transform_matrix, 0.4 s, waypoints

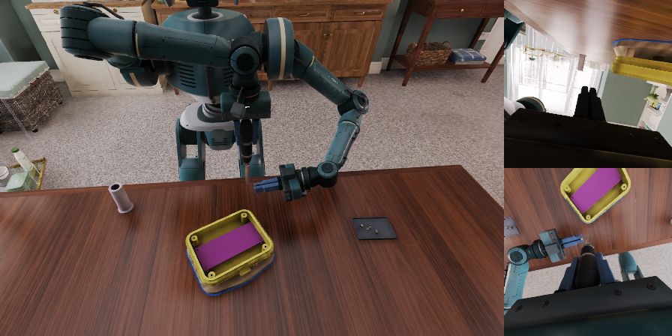R 349 93 1049, 0 0 -100, 0 -100 0, 30. L 348 126 864, -1 -98 -19, 100 -1 2, 3. Base. Camera 897 65 1462, -73 6 -68, 8 100 0
right matrix: 1.000 -0.001 0.001 0.349 -0.001 -1.000 0.001 0.093 0.001 -0.001 -1.000 1.049; gripper: 0.030
left matrix: 0.023 1.000 -0.009 0.348 0.192 -0.013 -0.981 0.126 -0.981 0.021 -0.193 0.864; gripper: 0.003
base: 0.000 0.000 0.000

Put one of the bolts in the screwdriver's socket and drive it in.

right matrix: 1.000 -0.003 0.002 0.349 -0.003 -1.000 -0.001 0.093 0.002 0.001 -1.000 1.050; gripper: 0.000
left matrix: 0.004 1.000 -0.003 0.346 0.175 -0.004 -0.985 0.112 -0.985 0.003 -0.175 0.865; gripper: 0.000
